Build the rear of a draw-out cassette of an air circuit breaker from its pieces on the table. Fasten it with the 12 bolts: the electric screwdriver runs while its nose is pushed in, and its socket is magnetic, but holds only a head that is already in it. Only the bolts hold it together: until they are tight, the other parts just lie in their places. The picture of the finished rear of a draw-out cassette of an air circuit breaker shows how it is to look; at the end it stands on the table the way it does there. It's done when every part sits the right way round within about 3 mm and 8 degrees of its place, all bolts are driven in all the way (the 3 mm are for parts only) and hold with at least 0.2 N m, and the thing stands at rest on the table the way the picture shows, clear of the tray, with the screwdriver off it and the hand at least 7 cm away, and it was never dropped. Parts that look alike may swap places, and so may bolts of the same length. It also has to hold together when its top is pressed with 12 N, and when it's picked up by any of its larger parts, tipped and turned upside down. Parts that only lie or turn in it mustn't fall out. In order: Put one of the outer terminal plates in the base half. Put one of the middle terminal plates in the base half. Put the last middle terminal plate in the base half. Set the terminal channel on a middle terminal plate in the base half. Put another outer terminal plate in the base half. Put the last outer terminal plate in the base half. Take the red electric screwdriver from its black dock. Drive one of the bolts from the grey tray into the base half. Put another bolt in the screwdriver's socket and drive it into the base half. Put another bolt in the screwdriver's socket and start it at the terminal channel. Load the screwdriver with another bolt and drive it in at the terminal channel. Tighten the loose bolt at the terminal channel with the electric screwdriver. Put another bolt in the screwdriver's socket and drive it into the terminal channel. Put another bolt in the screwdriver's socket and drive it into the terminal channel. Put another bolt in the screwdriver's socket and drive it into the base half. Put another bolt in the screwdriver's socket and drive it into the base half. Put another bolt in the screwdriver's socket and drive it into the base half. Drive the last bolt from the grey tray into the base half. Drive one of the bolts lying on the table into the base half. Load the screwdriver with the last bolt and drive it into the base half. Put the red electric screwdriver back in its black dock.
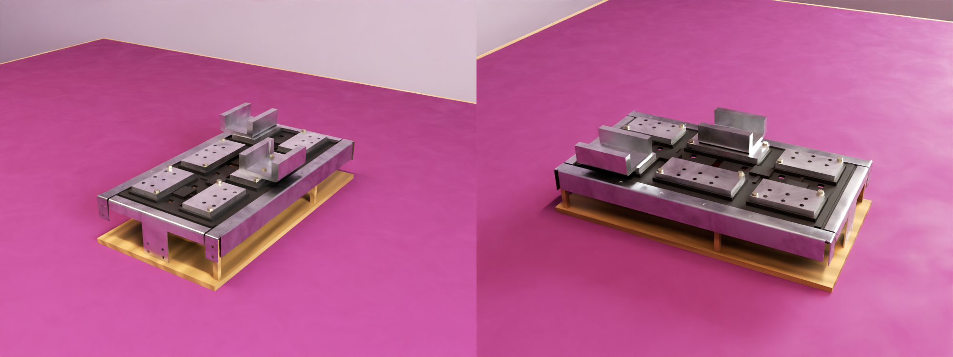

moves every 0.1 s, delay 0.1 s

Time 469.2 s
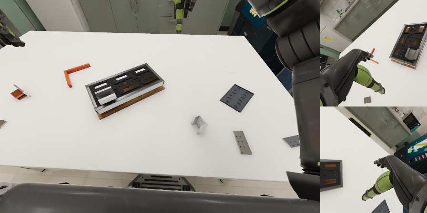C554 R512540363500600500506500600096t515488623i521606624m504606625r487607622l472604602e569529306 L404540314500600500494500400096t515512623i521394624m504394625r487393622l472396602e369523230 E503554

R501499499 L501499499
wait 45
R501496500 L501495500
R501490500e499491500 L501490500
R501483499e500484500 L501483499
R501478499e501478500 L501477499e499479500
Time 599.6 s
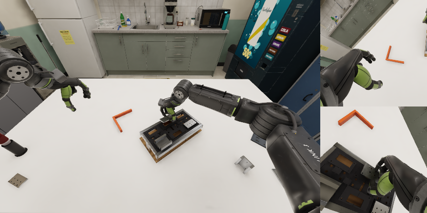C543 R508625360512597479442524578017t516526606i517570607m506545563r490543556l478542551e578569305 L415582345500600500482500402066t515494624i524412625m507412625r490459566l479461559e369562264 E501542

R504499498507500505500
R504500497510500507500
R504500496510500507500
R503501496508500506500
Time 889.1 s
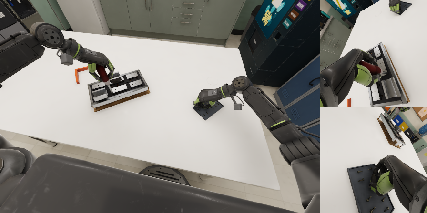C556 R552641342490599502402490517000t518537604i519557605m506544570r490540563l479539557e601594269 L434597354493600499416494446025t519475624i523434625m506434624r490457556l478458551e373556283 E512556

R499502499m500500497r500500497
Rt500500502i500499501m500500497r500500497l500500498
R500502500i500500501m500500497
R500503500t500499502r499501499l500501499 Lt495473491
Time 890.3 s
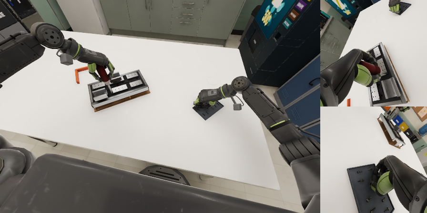C556 R552642342490599503402490517000t518540604i519555606m506544571r490541563l479540557e601594269 L434597354494600499416494447025t518475624i524435625m507434624r490457556l478458551e373556284 E512556

Rt500503500i500497499m500500497r500500497l501501498
Rm500500497r500500497l500500498
Rm500500497l500500498
Rt500500501i500499500m500500497r500501498l500500498
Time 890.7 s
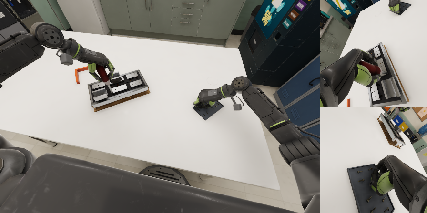C556 R552642342490599503402489517000t518541604i519554606m507544567r490541559l479540554e601594269 L434597354494600499416494447025t518475624i524435625m507434624r490457556l478458551e373556284 E512556

Rm500501499l500501499
Rm500501500r499501500l500500501
Rm500500502
Rr500500501
Rr500500501e481524496
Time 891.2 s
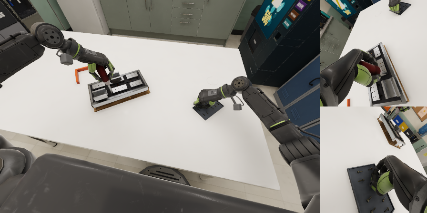C556 R552642342490599503402489517000t518541604i519554606m507544565r490541558l479540553e601594269 L434597354494600499416494447025t518475624i524435625m507434624r490457556l478458551e373556284 E512556

R500502500 Lt494474491
R500499499t500501501
R501495499t501501501
R501491499
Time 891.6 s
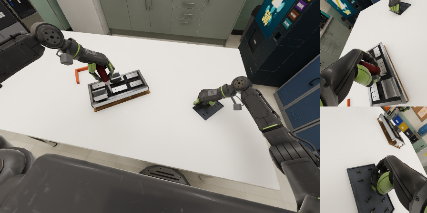C556 R552641342490599502402489518000t517540604i519554606m507544567r490541559l479540554e597600268 L434597354494600498416494447025t517475624i524435625m507434624r490457556l478458551e373556284 E512556

R501489500t501502499i501497499m500500499 Lm499512495
R500491500t500503499m500501498r500501498l500501499 L499505499
R500494499l500501498
R500497499i500497499m500501498r500501498 Lm500513495
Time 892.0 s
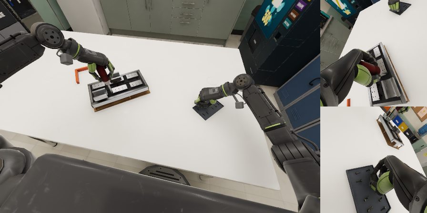C556 R552638342490599502402490517000t518541605i519554607m507544566r490542559l478540554e597599268 L434597354494600498416494447025t517475624i524435625m506434624r490457556l478458551e373556284 E512556

Rt500504498i500496498m500500498r500501498 Lt494474491
Rl500501499
Rm500500499
Ri501496498
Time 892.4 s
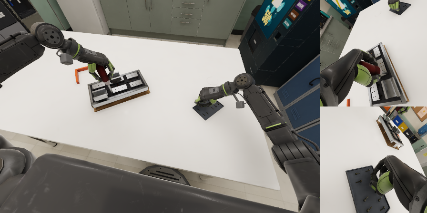C556 R552637342490599502402490517000t518541605i519554607m507545564r490543557l478541552e598599268 L434597354494600498416494447025t517475624i524435625m506434624r490457556l478458551e373556283 E512556

hold
hold
hold
hold
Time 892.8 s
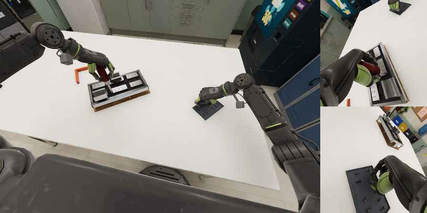C556 R552637342490599502402490517000t518541605i519554607m507545563r490543556l478542551e598599268 L434597354494600498416494447025t516475624i524435625m506434624r490457556l478458551e373556283 E512556

hold
hold
hold
hold
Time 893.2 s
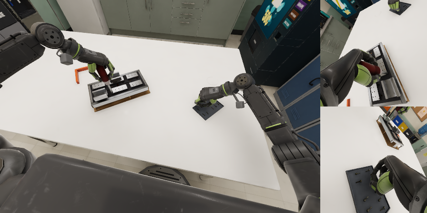C556 R552637342490599502402490517000t518541605i519554607m507545563r490543556l478542551e598599268 L434597354494600498416494447025t516475624i524435625m506434624r490457556l478458551e373556283 E512556

hold
L499504499t494475492m500512496
L500501499t494478493i499507498m500511496
L501500499t495485496i499504499m500507498
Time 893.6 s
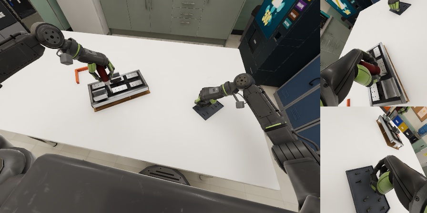C556 R552637342490599502402490517000t518541605i519554607m507545563r490543556l478542551e598599268 L434597354494600498416494447025t516475624i524435625m507434624r490457556l478458551e373556283 E512556

L501500499t499495499i500501500m499502499
L501501499t501501500i500499500m499499500
Lt500503500i500496500m500497500
hold
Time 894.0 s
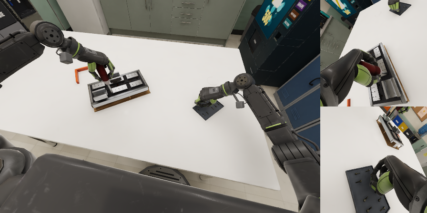C556 R552637341490599502402490517000t518541605i519554607m507545563r490543556l478542551e598599268 L434596354493600498416493447028t517476624i524434625m506433624r490457556l478458551e373556284 E512556

hold
Lm500500499
Ri500497499 Lm500501500
L500502498
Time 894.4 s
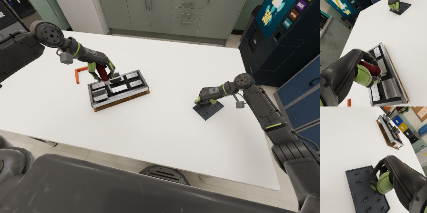C556 R552637341490599502402490517000t518541605i519554607m507545563r490543556l478542551e598599268 L435596354493600499416493447033t517479624i524431625m507431624r490457556l478458551e373556283 E512556

L500502498500500499500
Lt498501500i500505500m500502501r500503510l501503509
hold
Rt501505497 Lm500503501l500502507
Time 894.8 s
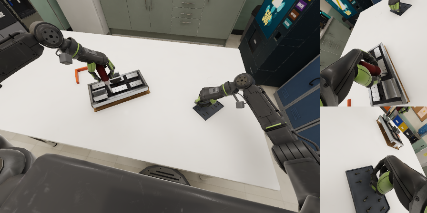C556 R552637341490599502402490517000t518541605i519554607m507545563r490543556l478542551e598599268 L434596354494600499416495447032t516479624i524431625m507432624r490458557l479459552e373556283 E512556

Li500505500m500504501
Li499501500m500499500
Lt501493499i499503499m500502499l500500499
Lt501486498i499505498m499504498r500499497l500500497
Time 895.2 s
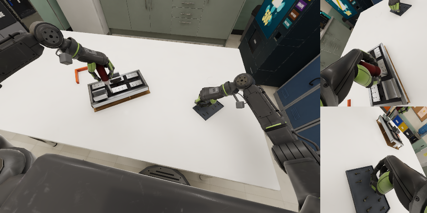C556 R552637341490599502402490517000t518541605i519554607m507545563r490543556l478542551e598599268 L435596354494600499416495447030t515480624i524435626m507433625r490460565l479461559e373556283 E512556

Lt502482496i499508497m499507497r500500497l501500497
Lt501485497
Lt501484497i498509498m500508498r500500497l501499498
Ll500500498
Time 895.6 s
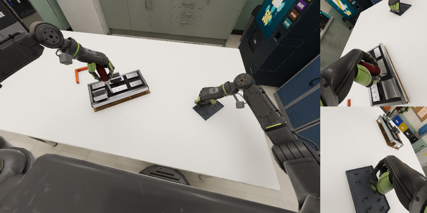C556 R552637341490599502402490517000t518541605i519554607m507545563r490543556l478542551e598599268 L434597354494600499416495447026t515477624i524436625m506434624r490460563l479461557e373556283 E512556

Lr500500497l500500498
Lr500500497l500500498
Lm500507497l500499498
Lr500499497l500499498
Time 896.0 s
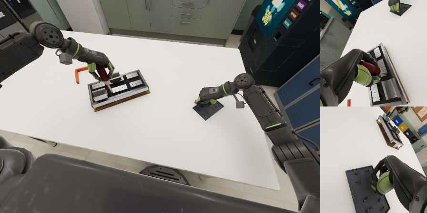C556 R552637341490599502402490517000t518541605i519554607m507545563r490543556l478542551e598599268 L435596354494600499416495447026t515477624i523436626m506435625r490460561l479460554e373556283 E512556

Lt500484496i499509497l500499498
Lr500499497
Ll500499498
hold
Lr500499498l500499499
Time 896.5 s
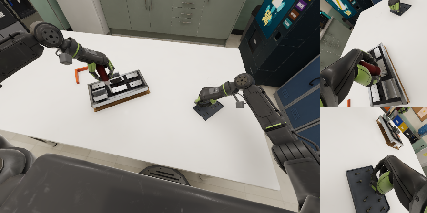C556 R552637341490599502402490517000t518541605i519554607m507545563r490543556l478542551e598599268 L435596354494600499416495447026t515477624i524436625m506435625r490459558l478459551e373556283 E512556

hold
hold
Lr500499498
hold
hold
Lr500499499
hold
hold
hold
hold
hold
hold
hold
hold
hold
hold
Lt500484496
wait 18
Lt499484496
hold
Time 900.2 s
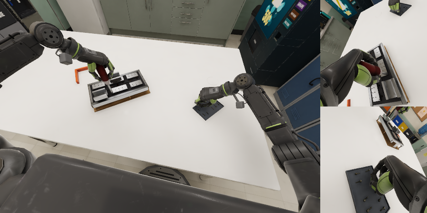C556 R552637341490599502402490517000t518541605i519554607m507545563r490543556l478542551e598599268 L435596354494600499416495447026t515476624i524436625m506434625r490457557l478458551e373556283 E512556

hold
R500497499499501501500 Li499508498
R499494500498502503500 L500501499
R497490500497503506500 L500500499t500484496
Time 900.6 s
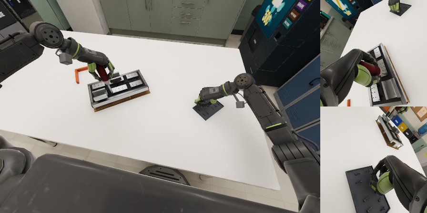C556 R552637341489599501402489518000t518541605i519554607m507545563r490543556l478542551e598599268 L435596354495600499416495447026t514476624i524436625m506434625r490457557l478458551e373556283 E512556

R494487500495505509500t501505496 L500498499
R494486500493507511500 L501495499500500500500
R494486500491508513500 L501491499
R494487500491509514500 L502484499
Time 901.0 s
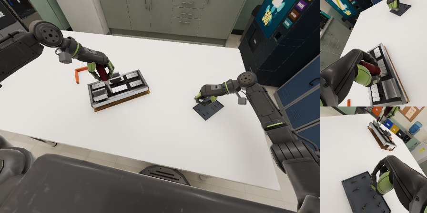C556 R549632341475597494407477528000t518541605i519554607m507545563r490543556l478542551e597599268 L435596354495600498416494447026t514476624i524436625m506434625r490457557l478458551e373556283 E512556

R493488499491509514500 L503478498
R493489499490508513500 L507476498
R493489499489508513500 L512474497500501499500
R492489499489508513500 L522474495500501498500
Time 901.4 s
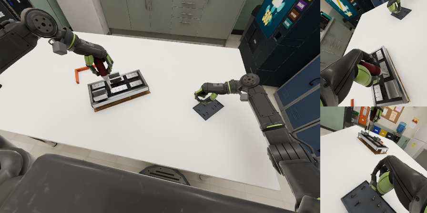C556 R545626341455588485417465543000t518541605i519554607m507545563r490543556l478542551e596601267 L437587354495600499416495447026t514476624i524436625m506434625r490457557l478458551e374555284 E512556

R491490499488507513500 L530474493500501497500
R491490499488507513500 L536476492500501496500
R491490499488507512500 L538479493500501496500
R491489499488506512500 L539481493500502496500
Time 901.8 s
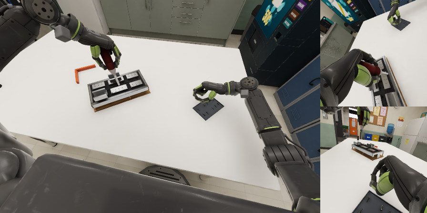C556 R541622341437574477430459559000t518541605i519554607m507545563r490543556l478542551e593604266 L450578351500600499415499448026t514476624i524436625m506434625r490457557l478458551e377554290 E512556

R490489499487506512500 L540483492500502496500e515496520
R489490499486506512500 L540483492500501496500t501484496
R489491499486505512500 L541483492501501496500
R489492499486504511500e496508499 L540485492501501497500
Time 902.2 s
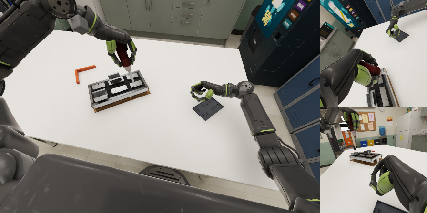C556 R535618341423556470444461573000t518541605i519554607m507545563r490543556l478542551e590607265 L467572348505600498414504450026t514476624i524436625m506434625r490457557l478458551e384554299 E512556

R489491500486504511500 L541485491500501497500e522494521
R490491499486504511500e494507498 L541485492500501496500
R490492499486503511500i500498500 L541484493500501496500e524493520
R489495498485502511500e494512497 L540488492500501497500
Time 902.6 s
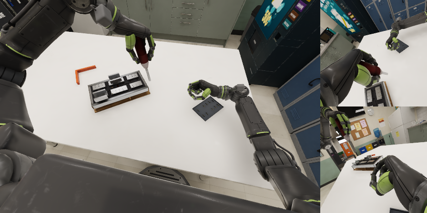C556 R530614341413535465454469583000t518541605i519554607m507545563r490543556l478542551e588608264 L484566345511599498413508451026t514476624i524436625m506434625r490457557l478458551e393552308 E512556

R490490499486502511500 L541484492501501496500e525490517
R490495498485502511500 L540489493500502496500
R491492499485502511500 L540485494501502495500
R491495499484500511500 L537488494501501496500
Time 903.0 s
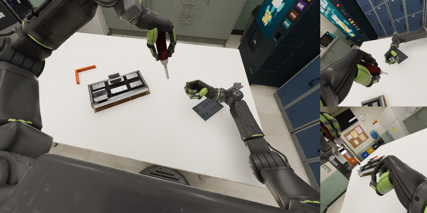C556 R526610341409515462460479589000t518541605i519554608m507545563r490543556l478542551e585612263 L500562343515599498413512453026t514476624i524436625m506434625r490457557l478458551e405550316 E512556

R491492499485500511500i500497499 L533487494500501496500
R491493498487500510500t500501501i501496497 L523490496500501497500
R492493498488499509500t500502501i501495497 L514493497
R501500499502500498500t500502500 L497499498500500500500
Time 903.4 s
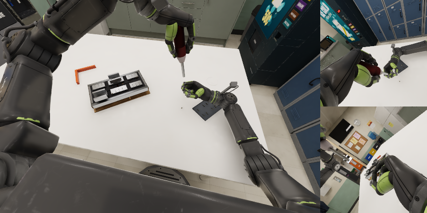C556 R521607340408489462462495592000t518543604i519553608m507545563r490543556l478542551e581615261 L514557341520598498413517455026t514476624i524436625m506434625r490457557l478458551e415548321 E512556

hold
Rt501503499
hold
hold
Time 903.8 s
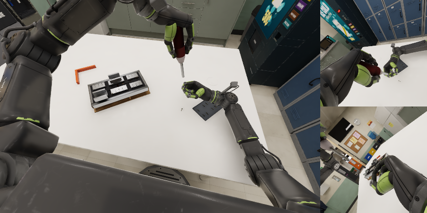C556 R522608341408493462462493592000t518542605i519553607m507545563r490543556l478542551e581614261 L513558341520598498412517455026t514476624i524436625m506434625r490457557l478458551e415548321 E512556

Rt500503499i501496498
L500498499
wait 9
Lt502484496
hold
hold
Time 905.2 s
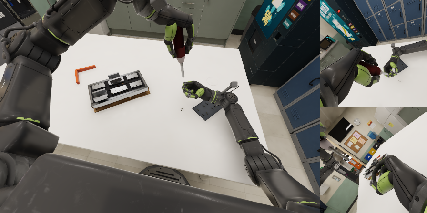C556 R522608341408493462462493592000t518543605i519553608m507545563r490543556l478542551e581614261 L513558341520598498412517455026t515476624i524436625m506434625r490457557l478458551e415548321 E512556

Lt501484496
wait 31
Li498509497
hold
hold
hold
hold
hold
L500497499
L499495499
L498493499
L491491501500500501500
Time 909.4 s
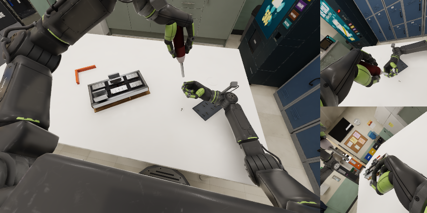C556 R522608341408493462462493592000t518543605i519553608m507545563r490543556l478542551e581614261 L513557341520598497412517455026t515476624i524436625m506434625r490457557l478458551e415548321 E512556

L483491503500500503500
L471495506501500504500
L461501508501500506500
L454505510500500506500
